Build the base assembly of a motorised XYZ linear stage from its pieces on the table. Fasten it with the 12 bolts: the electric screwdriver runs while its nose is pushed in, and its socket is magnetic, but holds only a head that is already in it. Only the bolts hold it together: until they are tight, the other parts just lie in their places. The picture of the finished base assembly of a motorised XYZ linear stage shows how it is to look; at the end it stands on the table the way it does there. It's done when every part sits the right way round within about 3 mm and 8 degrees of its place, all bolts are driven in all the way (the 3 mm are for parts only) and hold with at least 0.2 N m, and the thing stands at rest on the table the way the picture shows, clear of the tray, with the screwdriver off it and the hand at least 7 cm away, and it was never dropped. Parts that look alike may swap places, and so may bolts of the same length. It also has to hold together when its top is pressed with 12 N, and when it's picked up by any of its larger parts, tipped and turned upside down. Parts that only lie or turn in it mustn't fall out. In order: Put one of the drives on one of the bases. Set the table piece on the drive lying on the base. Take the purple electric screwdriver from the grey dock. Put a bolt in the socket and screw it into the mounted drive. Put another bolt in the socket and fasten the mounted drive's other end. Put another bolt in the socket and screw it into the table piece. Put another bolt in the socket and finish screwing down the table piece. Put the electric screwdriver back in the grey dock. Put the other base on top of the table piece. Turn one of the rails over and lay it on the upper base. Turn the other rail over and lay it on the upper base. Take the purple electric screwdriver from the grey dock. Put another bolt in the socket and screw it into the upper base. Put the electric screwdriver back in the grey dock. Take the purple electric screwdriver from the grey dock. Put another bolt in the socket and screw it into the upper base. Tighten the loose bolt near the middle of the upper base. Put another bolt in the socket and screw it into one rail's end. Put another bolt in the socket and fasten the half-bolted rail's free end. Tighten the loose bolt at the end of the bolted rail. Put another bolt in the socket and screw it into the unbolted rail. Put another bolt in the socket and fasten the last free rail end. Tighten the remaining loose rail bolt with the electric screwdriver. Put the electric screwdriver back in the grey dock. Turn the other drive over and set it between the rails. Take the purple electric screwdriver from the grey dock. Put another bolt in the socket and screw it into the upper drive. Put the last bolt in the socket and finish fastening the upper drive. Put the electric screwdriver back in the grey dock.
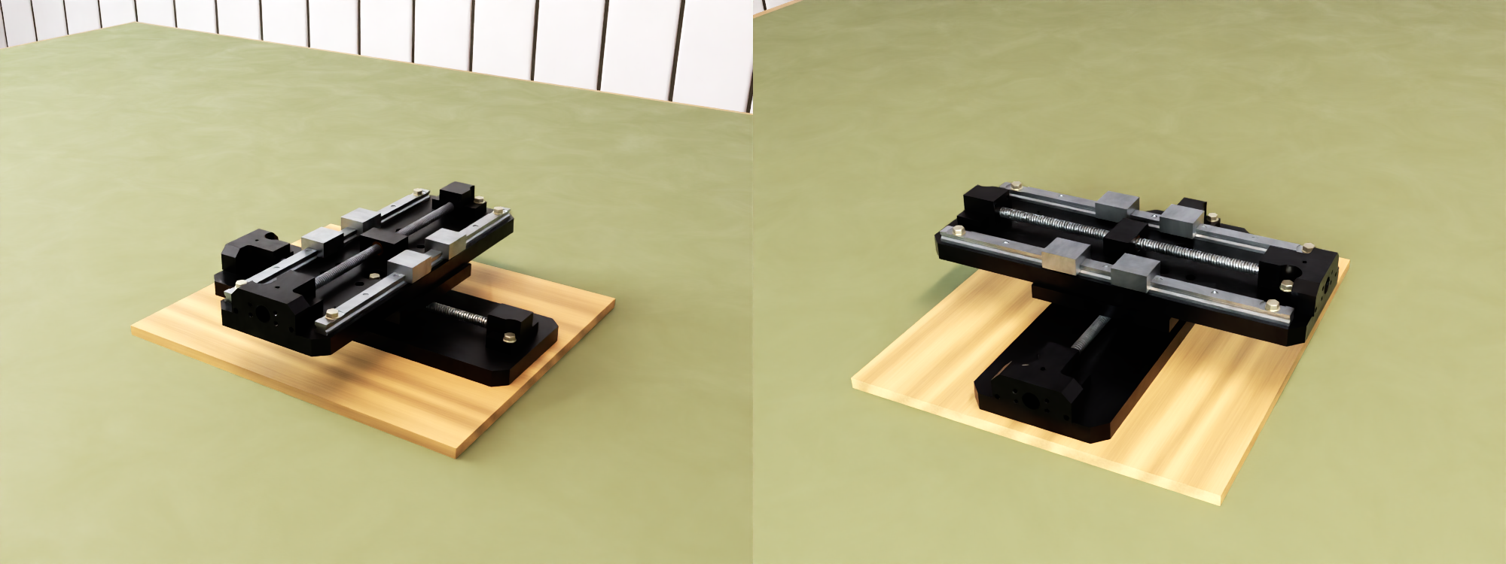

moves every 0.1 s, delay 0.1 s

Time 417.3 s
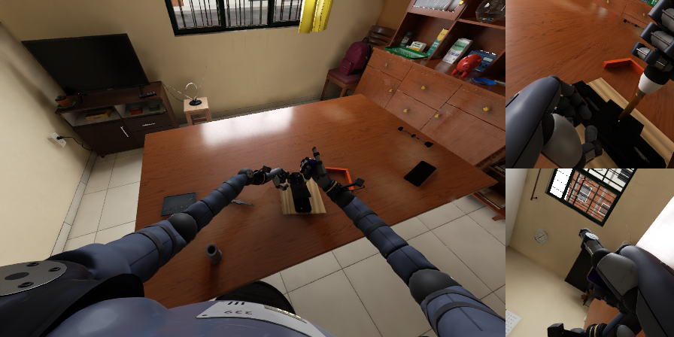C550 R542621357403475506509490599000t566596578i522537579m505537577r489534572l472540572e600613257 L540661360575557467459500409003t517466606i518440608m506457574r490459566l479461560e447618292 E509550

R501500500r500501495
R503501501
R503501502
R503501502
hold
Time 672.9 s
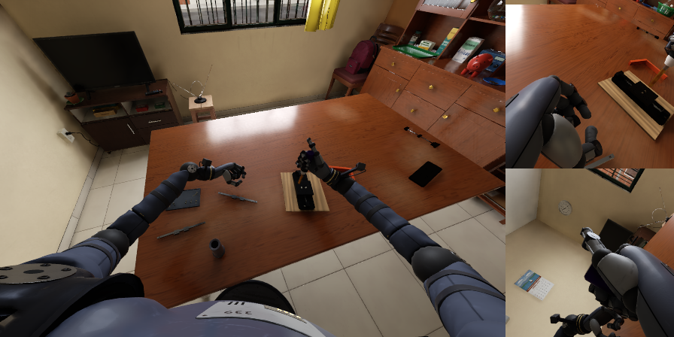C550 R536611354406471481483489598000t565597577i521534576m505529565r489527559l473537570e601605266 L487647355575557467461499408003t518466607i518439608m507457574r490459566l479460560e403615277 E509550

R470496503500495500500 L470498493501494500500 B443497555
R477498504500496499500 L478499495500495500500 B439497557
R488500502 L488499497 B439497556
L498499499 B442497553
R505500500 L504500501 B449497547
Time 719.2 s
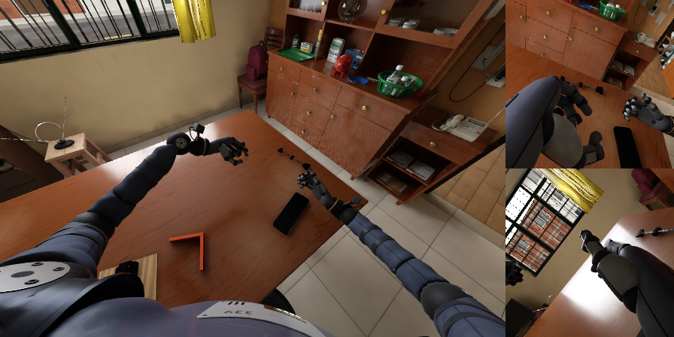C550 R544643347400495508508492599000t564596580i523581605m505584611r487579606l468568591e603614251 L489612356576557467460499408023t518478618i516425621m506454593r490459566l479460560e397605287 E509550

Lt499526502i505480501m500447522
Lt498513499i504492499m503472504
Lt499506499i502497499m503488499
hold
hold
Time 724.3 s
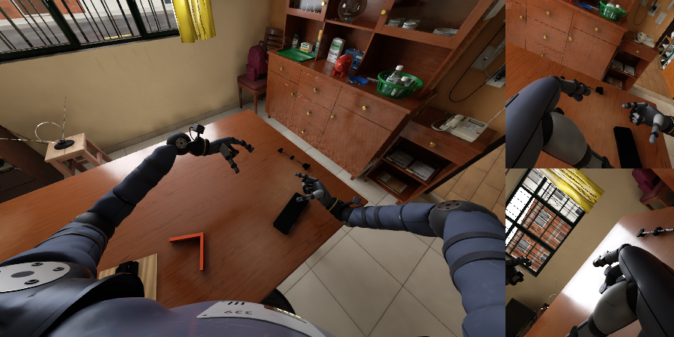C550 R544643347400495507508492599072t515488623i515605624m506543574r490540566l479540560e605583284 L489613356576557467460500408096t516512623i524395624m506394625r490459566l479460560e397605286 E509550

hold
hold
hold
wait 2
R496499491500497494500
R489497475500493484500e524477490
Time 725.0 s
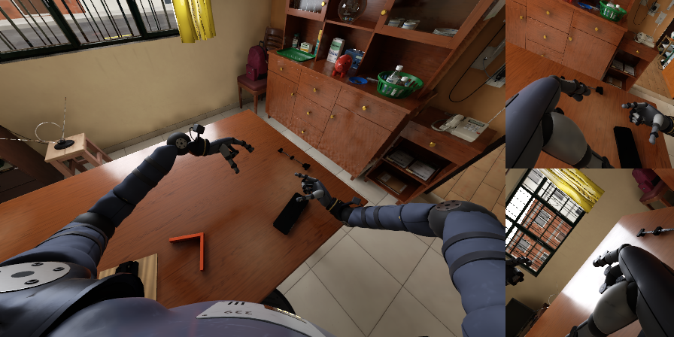C550 R544643347400495507508492599072t515488623i515605624m506543574r490540566l479540560e605583284 L489613356576557467460499408096t516512623i524395624m506394625r490459566l479460560e397605286 E509550

R483495464501490476500t500502501i500498501e534471480
R481494460502488473500e534473474
R481493462503488473500t500504501i500496501e529478473
R481494466504488473500e524483475
R482494470505488473500t500503501i500498501e517485480
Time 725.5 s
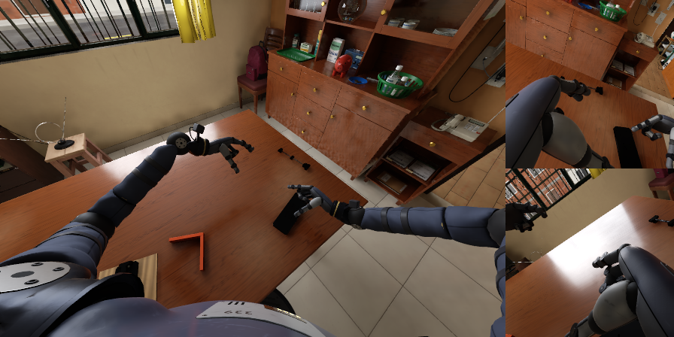C550 R536643330406534491488491599068t515490624i515603625m506543574r490540566l479540560e619571274 L489612356576557467460500408096t516512623i524395624m506394625r490459566l479460560e397605287 E509550

R483494473506488474500t500507502i500494502m500500499r500500499l500500499
R484494475507488474500t500514503i500486503m500500497r500500497l500500497 L505504492502505502500
R485494477508488474500t500523503i500476503 L514513478505515507500
R486494480509488475500t501534500i502467500m500500497r500500497l501500497 L520519469507522510500t500498501i500502501m500502500
R486496482509488476500t501529498i502472498m501500497r500500497l501501498 L522521468507525510500
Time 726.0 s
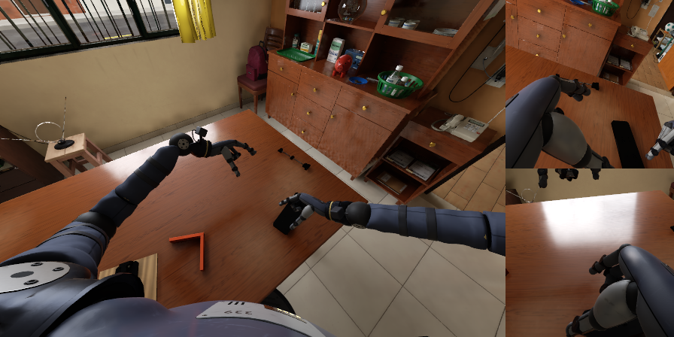C550 R529641315436575482462491592045t515505627i515587628m506543572r490540564l478540558e626565266 L492615352569561462452501413096t516512623i524395624m506394625r490459566l479460560e398605288 E509550

R487497485510489476500t501518496i501483496m501500497r500500497l501501498e493502511 L523520470508525510500t500499500i500505501
R488497489512489476500t499480498i498521498m500500502r500501503l500500502 L523519473510525509500t500493502i500507502m500505501r500500499l500500499
R489497492514489477500t499466499i498535499m500500505l500500503 L523519475510524508500t500482504i500512502m500510501r500500497l500500497
R490497494514489477500t499468500i499533500 L524518478511524507500t500470504i499516502m500516501
R491498497515489478500t500483499r500500502l500500501 L525517480512524506500t500473502i499514501m500513500r500500497l501500497
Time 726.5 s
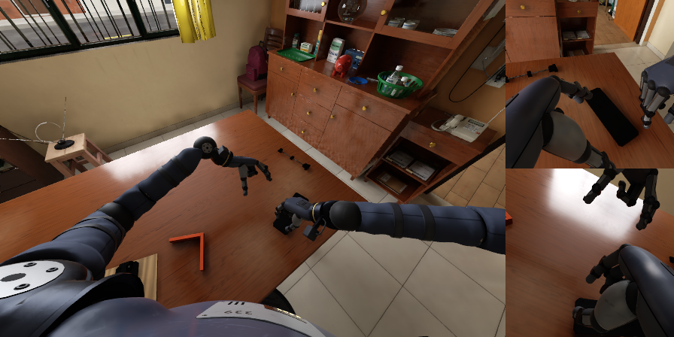C550 R524640308478597492441493580034t515513625i515582626m506543572r490540564l479540558e622567272 L503627336536578449418501443087t516504625i523403627m506400626r490459565l479460559e408606294 E509550

R493499499516489479500l500499501e477498529 L526518483512524505500t501472498i499514499m500514499r500500497l501499498
R494499501515489480500 L526518486512524504500t501485497i500507499r500500497l501499498
R495499503514490482500 L526517489513524503500t499526497i501486498m500490500r500501503l500500502
R496500503512492487500 L526517492513524501500r500501503l499501502
R498500501508495492500 L526519495513524500500r500501503
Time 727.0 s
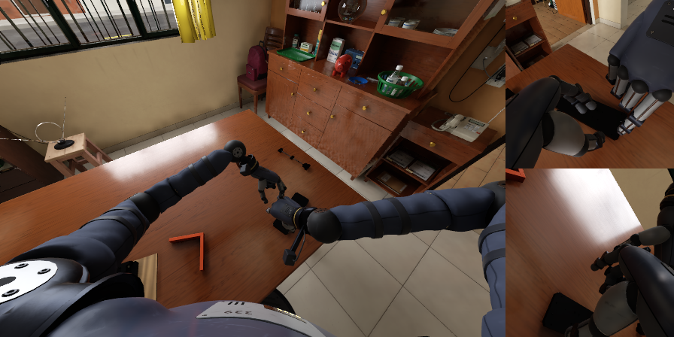C550 R521639309512598517426497567059t515497625i515598626m507543574r490540566l478539559e610566286 L514636328509590457402501481035t516470626i522421627m506418625r490459561l479460555e423606302 E509550

R499500500504498495500 L527520498513524499500r500500502l500500502
L527520500513525498500r500499502l501500502
L527520504513525497500
L527520508513524495500
L526519510512522495500
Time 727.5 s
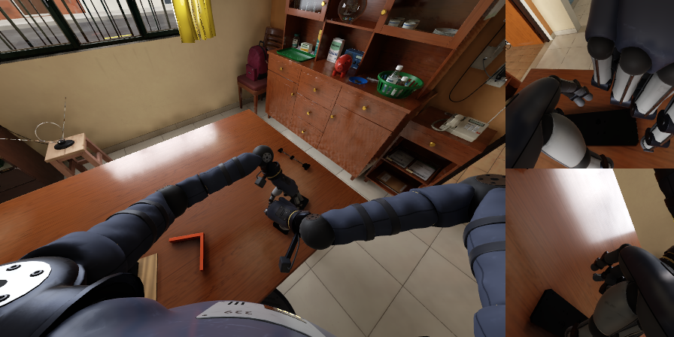C550 R521639310521594528422500562059t515496624i515598626m507543574r490540566l478539559e607567289 L529648328495598481405501531083t515503624i524404625m506404626r490460566l479461559e442604307 E509550

L523516510510520495500
L518513508508516495500
L511508506506511497500
L505505503504506498500
hold
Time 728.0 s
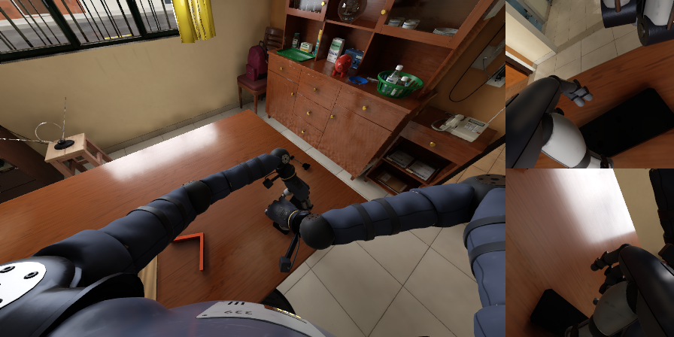C550 R521639310521594527422499562059t515496624i515598626m507543574r490540566l478539559e607567289 L540656333499600499420500561084t515503624i524404625m506404626r490460566l479461559e458601308 E509550

hold
L500499500500500500500
hold
L500500500
hold
hold
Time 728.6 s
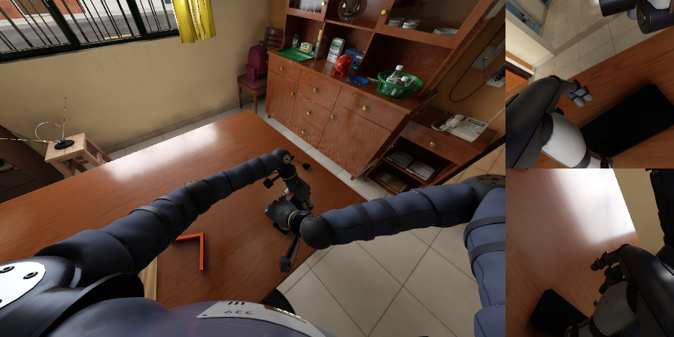C550 R521639310521594527422499562059t515496624i515598626m507543574r490540566l478539559e607567289 L540657334500600500422500562084t515503624i524404625m506404626r490460566l479461559e459601308 E509550

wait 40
R500501500
R502515502 L500508499
R505533506 L501519499
R508543508e500521493 L501525499e506502497
R509544508 L500523499
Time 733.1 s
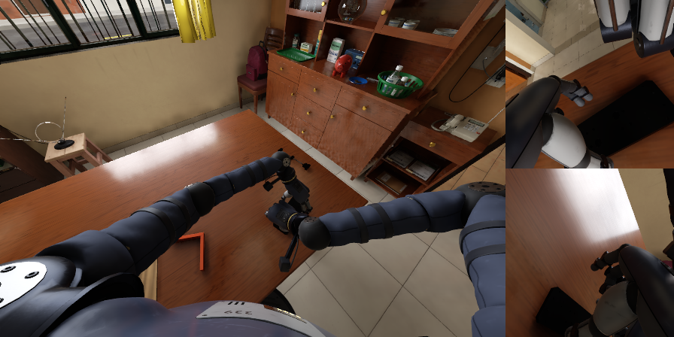C550 R522646311521594527422500562059t515496624i515598626m507543574r490540566l478539559e607571288 L541660334500600500422500562084t515503624i524404625m506404626r490460566l479461559e460601308 E509550

R508539507 L500518500500500500500e504498501
R507533506 L500514499
R505526505 L500508500
R503521503e497509498
R501515502 L500500500
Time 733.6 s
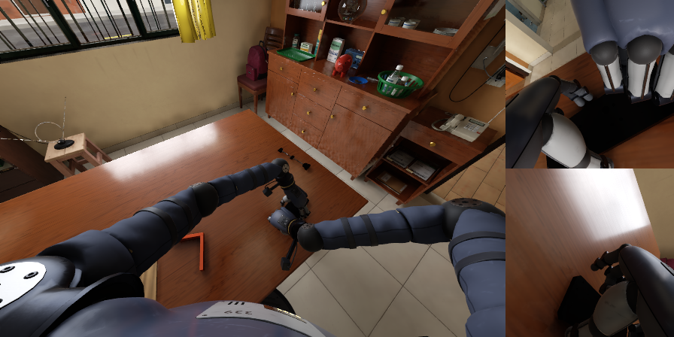C550 R526666315521594527422500562059t515496624i515598626m507543574r490540566l478539559e606581284 L541669333500600500422500562084t515503624i524404625m506404626r490460566l479461559e463601307 E509550

R500511500
R499506500
R499502500
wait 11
R500501500
R500504500
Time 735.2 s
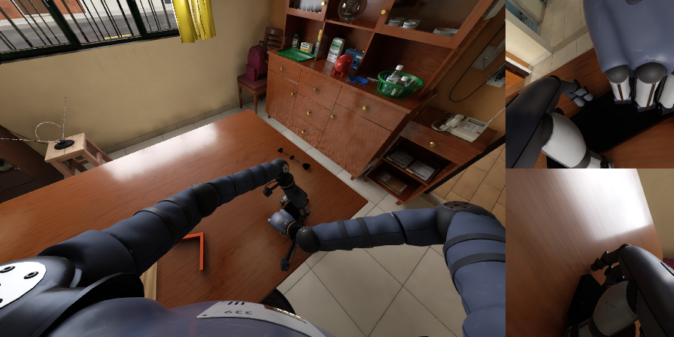C550 R526670315521594527422500562059t515496624i515598626m507543574r490540566l478539559e605583284 L541669333500600500422500562084t515503624i524404625m506404626r490460566l479461559e463601307 E509550

R500506499
R501508499
R502510500
hold
Rt503506501i502497500
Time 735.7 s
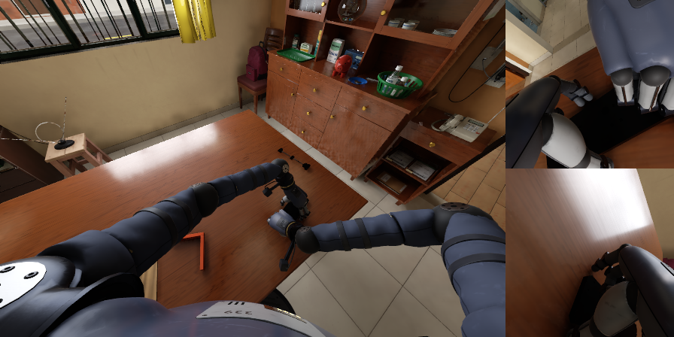C550 R525671316521594528422499562061t512495624i513597626m507543574r490540566l478539559e605585284 L541669334500600500422500562084t515503624i524404625m506404626r490460566l479461559e463601308 E509550

R503509501
R503508500t503512501i502491500
Rt503513502i502489502m500500499r500500499
Rt504530501i503472501m500500497r500500497l501500498
Rt505546497i505457497
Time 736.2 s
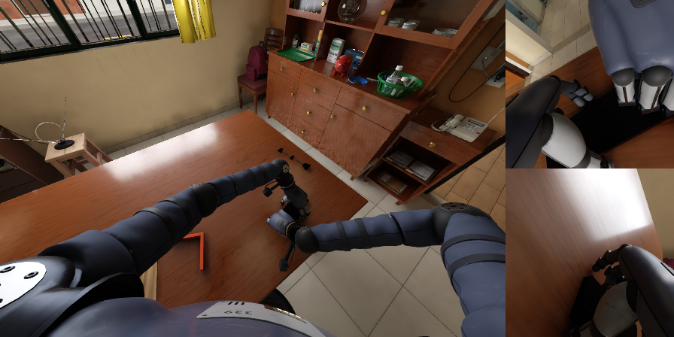C550 R525671316521594528422499562059t512496624i513596625m507543574r490540566l478539559e604585284 L541669333500600500422500562084t515503624i524404625m506404626r490460566l479461559e463601307 E509550

R504509500t506545495i505457495m500500497r500500497l501500497
Rt506539493i505462493m500500497r500500497
Rt506539492i505462492m500500497l500500498
R503509500t507539492m500500497r500500497l500500498
Rt507540492i506461492m500500497l500501498
R503509500t507541491i506461491m500500497r500501497l500501498
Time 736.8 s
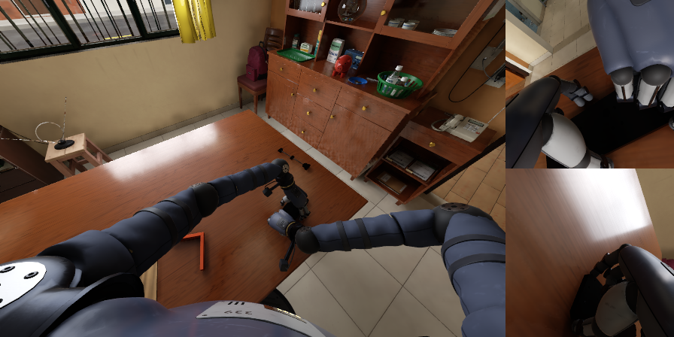C550 R525671316521594528422499562043t510507625i512586626m507544568r490540561l479539555e605585284 L541669334500600500422500562084t515503624i524404625m506404626r490460566l479461559e463601308 E509550

Rm500500497l500501498
R503510500m500500497r500501498l500501498
Rt507541492m500501498r500501498l500501498
hold
Rm500501499r499501499
Rr499501499e515557437
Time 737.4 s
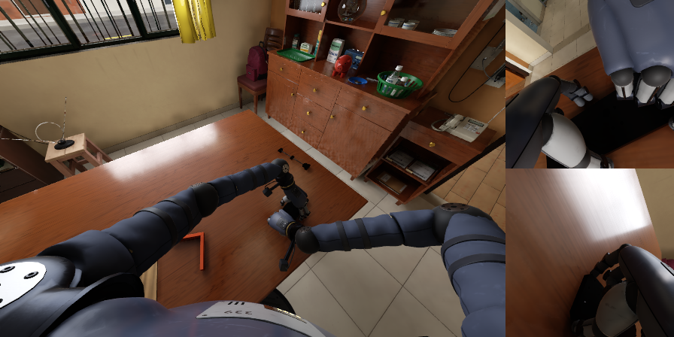C550 R525671316521594529422499562044t510506624i512585625m507544563r490542556l478541551e605585284 L541669334500600500422500562084t515503624i524404625m506404626r490460566l479461559e463601308 E509550

Rr499502499
R507507498
R506504498i506463492r500501500
R504501500
R504498499
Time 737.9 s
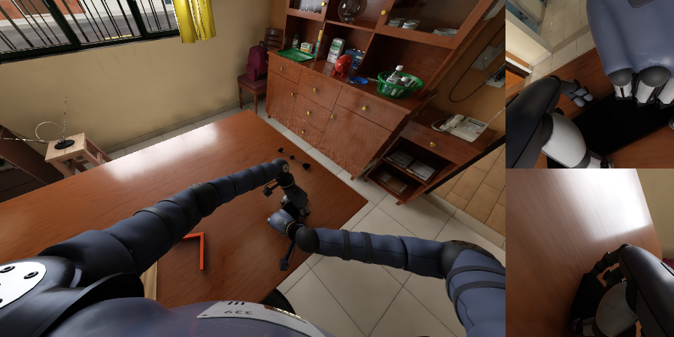C550 R526670316521594528422499562043t512508624i514586625m507545563r490543556l478542551e609598269 L541669333500600500422500562084t515503624i524404625m506404626r490460566l479461559e463601307 E509550

R503495499
R501493499t504540492
hold
R499497500
hold
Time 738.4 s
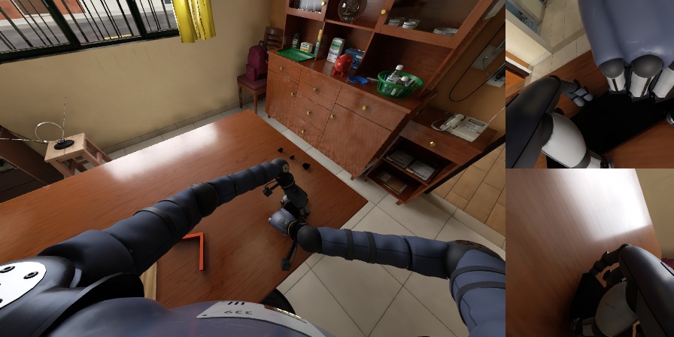C550 R526668315521594528422499562043t512507624i515586625m507545563r490543556l478542551e609597268 L541669333500600500422500562084t515503624i524404625m506404626r490460566l479461559e462601307 E509550

Rt505540492
hold
hold
L500500500499500500500t500498500i500501500
Rt506540492 L500501501496500501500t500494501i500503501m500502500r500500498l500500499e510493502
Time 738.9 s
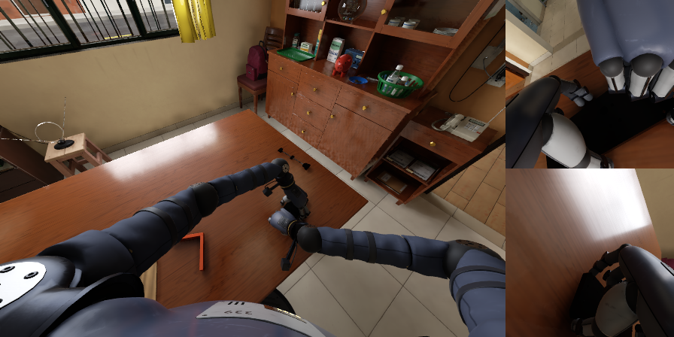C550 R526668315521594528422500562043t512507624i515586625m507545563r490543556l478542551e609597268 L541669333500600500422500562084t515503624i524404625m506404626r490460566l479461559e463601307 E509550

L501501501495500501500t500499500i500501500m500501500r500500499l500501500
L501500501497500501500t500501500r500501500
Li500499499r500500501l500500501
Li500499500
Li500501500
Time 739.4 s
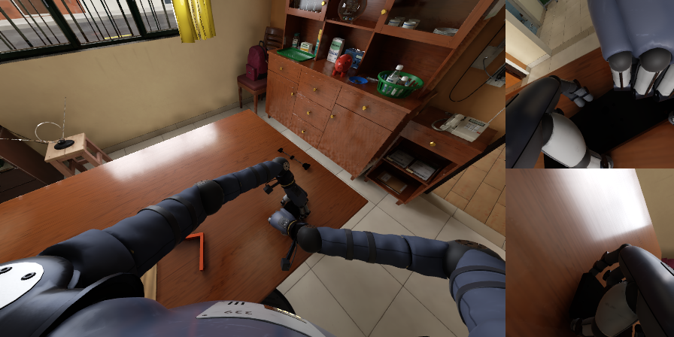C550 R526668315521594528422500562043t512507624i515586625m507545563r490543556l478542551e609597268 L541670333499600494422502562081t515501625i524405625m506405626r490460566l479461559e467599307 E509550

Lt501493501i500504501m500503500r500500499l500500499
Lt501485501i500508501m500507500r500500497l500500497
Lt501477500i499511501m500511499
Lt501482499r500500497l501500497
Lt500507499i500496499m500496500r500500502l500500502
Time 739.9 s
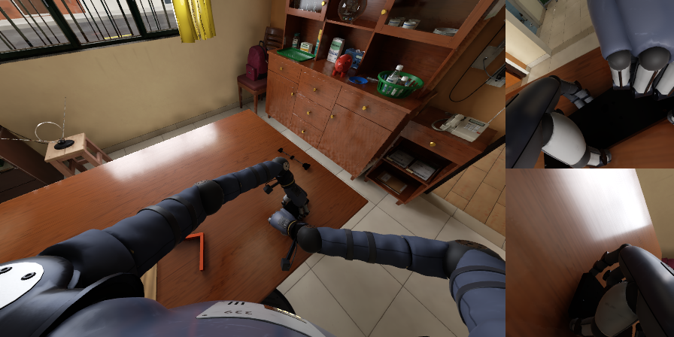C550 R526668315521594527422500562043t513507624i515586625m507545563r490543556l478542551e609597268 L541670334499600495422502562067t515492625i523411626m506411625r490460563l479461557e467599307 E509550

Lt500500499i500499500m500503500
R500500500t504540492 Lt501486499i500505500m500509499r500499500l500500501
R500499500 Lt501472498i499513500m500516498r500500497l500500497
R500500500 Lt501476498i500511500l501500497
Lt502471496i499512499m500516497r500500497
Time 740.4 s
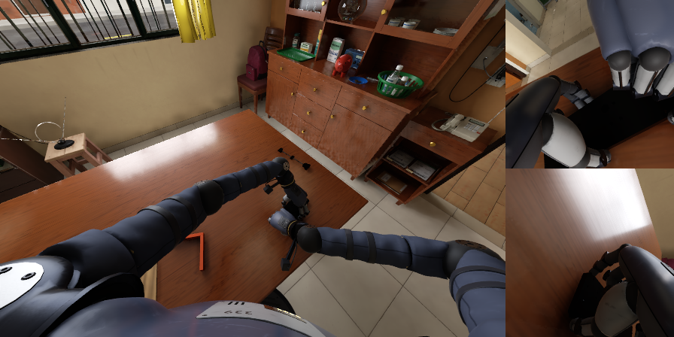C550 R526668315521594527422500562043t514507624i515586625m507545563r490543556l478542551e609597268 L541670333499600495422502562066t515493625i523412626m506412625r490460563l479461557e467599307 E509550

Lt502463493i499516499m500520496r500500497l501499498
Lt503462493l500499498
R500499500t503540492 Lt503460491i499520498m499523495r500500497l500500498
Ll500500498
Lt503460491r500499498
Ll500499498
Lt503459491r499499499
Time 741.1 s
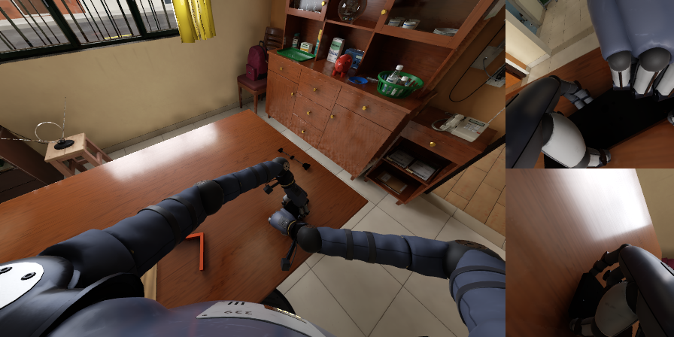C550 R526668315521594527422500562043t513507624i515586625m507545563r490543556l478542551e609597268 L541670333499600495422502562065t515492625i523413626m506413625r491460558l479460553e467599307 E509550

Lr499499499l500499499
hold
Lr500499499l500499500
R500500500t501521498i501480498 L500499500r500499499
Rt500499500i500499500
Rt500498500i500501500 Lr500499499
Ri500502500
Rt500499500i500502500
Rt500498500i500503500
Rt501489499i500511500m500499505r500500503l500499503
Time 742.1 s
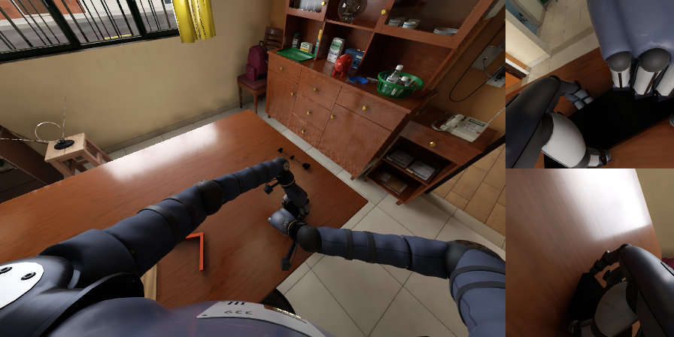C550 R526668315522594527422500562048t513504624i515589625m507545563r490543556l478542551e609597268 L541670333499600495422502562064t515492625i523413626m506413625r490457556l478458551e467599307 E509550

Rt501491500i500508500m500498507r500498506
Rt501495500m500499509r500496505l501498506
Rr500498505
Rt501499500i500502500m500501504r500501503l500500503
Rr500501503l500500502
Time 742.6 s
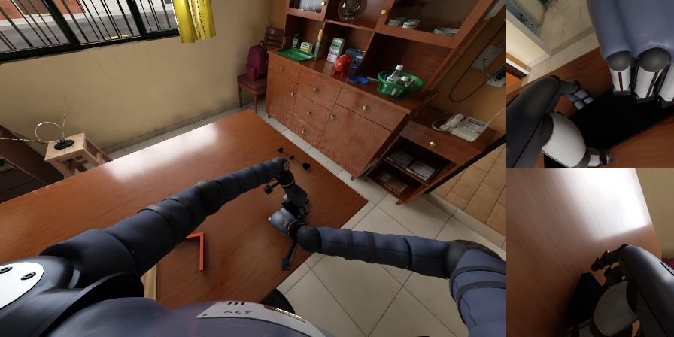C550 R526668315522594527422500562060t514496624i515597625m507543572r490540563l479539557e609597268 L541670333499600495422502562064t515492625i523413626m506413625r490457556l478458551e467599307 E509550

Rr500500502l500500502
Rm500500501
R498491498r500499501 L500497500
R496476495 L501493500m500523495e497496504
R494462493 L500488499
R493455492t500501500 L499483499e490491510
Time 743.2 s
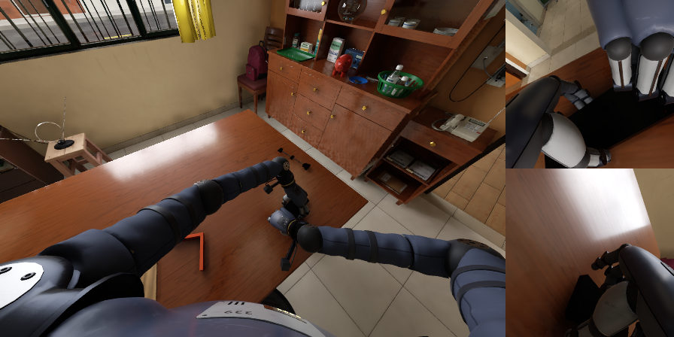C550 R525664314521594527422500562063t515494624i515600625m507544574r490540566l478539559e610596269 L541669333499600495422502562064t515492625i523413626m506413625r490457556l478458551e466598308 E509550

R492452490 L499482499e489488512
R491451488 L500483500
R492453488e499484515 L500486499
R494457490 L500490499
R495467493 L500494500
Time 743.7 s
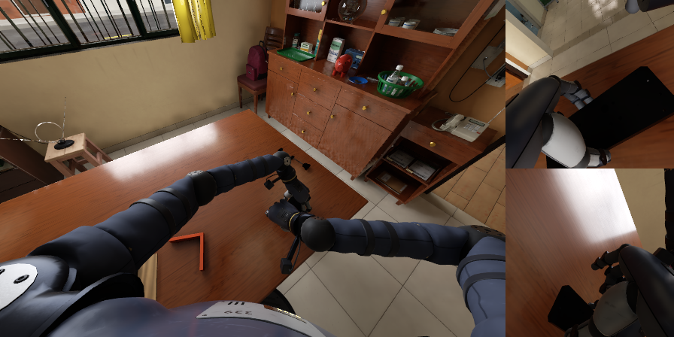C550 R521639309521594528422499562062t515495624i515600625m507544574r490540566l478539559e611588274 L541661333499600495422502562064t515492625i523413626m506413625r490457556l478458551e461594312 E509550

R496478495
R498488498
R499495499
hold
hold
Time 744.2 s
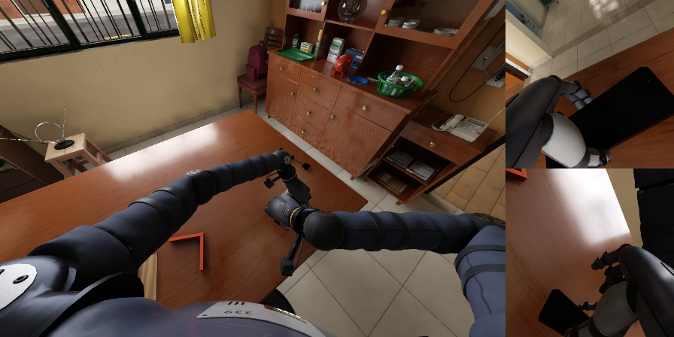C550 R520628307521594527422499563062t515495624i515600625m507544574r490540566l478539559e610585278 L541660333499600495422502562064t515492625i523413626m506413625r490457556l478458551e461594312 E509550

hold
hold
hold
hold
Lt502459491
hold
hold
hold
hold
hold
hold
hold
hold
hold
hold
hold
hold
hold
hold
hold
hold
hold
hold
hold
hold
hold
hold
hold
hold
hold
hold
hold
hold
hold
hold
Lt503459491
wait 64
Lt502460491
hold
hold
hold
hold
hold
hold
hold
hold
hold
hold
hold
hold
hold
hold
hold
hold
hold
hold
hold
hold
hold
hold
hold
hold
hold
hold
hold
hold
hold
hold
hold
hold
hold
hold
hold
hold
hold
hold
hold
hold
hold
Lt503460491
hold
Li500519499
hold
hold
